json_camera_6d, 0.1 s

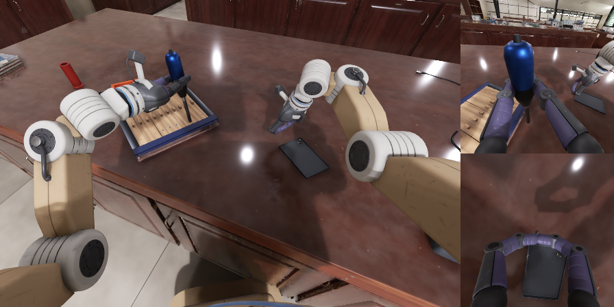R 168 -77 700, -15 43 89, 85 -41 34, 0, tips 0 -6 129, 0 5 130. L -108 -184 511, 56 -50 66, 83 34 -45, 14, tips 0 -8 150, 0 -39 157. Base. Head -8 50. Camera 536, 0 -64 -77
{"right": {"position": [0.168, -0.077, 0.700], "rotation": [-0.510, -0.805, 0.303, 0.847, -0.410, 0.338], "gripper": 0.000, "thumb": [0.000, -0.006, 0.129], "index": [0.000, 0.005, 0.130]}, "left": {"position": [-0.108, -0.184, 0.511], "rotation": [0.001, -0.795, -0.607, 0.826, 0.343, -0.448], "gripper": 0.014, "thumb": [0.000, -0.008, 0.150], "index": [0.000, -0.039, 0.157]}, "base": [0.000, 0.000, 0.000], "head": [-0.141, 0.874]}

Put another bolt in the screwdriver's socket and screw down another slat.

{"right": {"position": [0.148, -0.087, 0.705], "rotation": [-0.513, -0.829, 0.221, 0.835, -0.423, 0.353], "gripper": 0.000, "thumb": [0.000, -0.004, 0.129], "index": [0.000, 0.000, 0.126]}, "left": {"position": [-0.112, -0.184, 0.512], "rotation": [-0.019, -0.801, -0.598, 0.806, 0.341, -0.483], "gripper": 0.000, "thumb": [0.004, -0.058, 0.108], "index": [-0.004, 0.026, 0.138]}, "base": [0.000, 0.000, 0.000], "head": [-0.140, 0.874]}
